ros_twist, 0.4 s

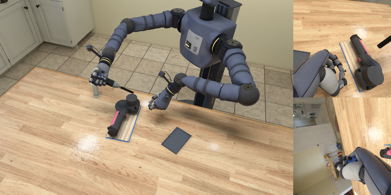R 760 65 339, 32 88 34, 67 4 -74, 0, tips 36 65 102, 20 37 70, 5 36 70, -9 30 65, -21 29 64. L 516 146 129, 22 -67 -71, -74 -59 32, 0, tips 17 -39 105, 20 -51 107, 7 -45 63, -10 -43 56, -22 -42 51. Base. Camera 992 855 1016, -38 -60 -70, -84 53 0

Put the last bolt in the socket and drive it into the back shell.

right_twist: {linear: {x: 0.000, y: 0.000, z: 0.000}, angular: {x: 0.00, y: 0.00, z: 0.00}}
right_gripper: {position: 0.000}
right_thumb: {thumb_x: 0.000, thumb_y: 0.001, thumb_z: -0.003}
right_index: {index_x: 0.000, index_y: 0.000, index_z: 0.000}
right_middle: {middle_x: 0.000, middle_y: 0.000, middle_z: 0.000}
right_ring: {ring_x: 0.000, ring_y: 0.000, ring_z: 0.000}
right_little: {little_x: 0.000, little_y: 0.000, little_z: 0.000}
left_twist: {linear: {x: -0.023, y: 0.014, z: 0.025}, angular: {x: -0.20, y: 0.01, z: 0.16}}
left_gripper: {position: 0.000}
left_thumb: {thumb_x: 0.000, thumb_y: 0.000, thumb_z: 0.000}
left_index: {index_x: 0.000, index_y: 0.000, index_z: 0.000}
left_middle: {middle_x: 0.000, middle_y: 0.000, middle_z: 0.000}
left_ring: {ring_x: 0.000, ring_y: 0.000, ring_z: 0.000}
left_little: {little_x: 0.000, little_y: 0.000, little_z: 0.000}
cmd_vel: {linear: {x: 0.000, y: 0.000}, angular: {z: 0.000}}
